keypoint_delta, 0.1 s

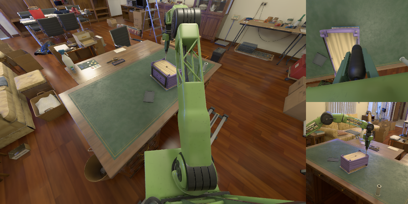R 140 451 1088, 0 100 1, 68 0 73, 30. Base. Head -5 50. Camera 737, 0 77 64, 100 0 0

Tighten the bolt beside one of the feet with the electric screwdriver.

R500504500507500507493500493
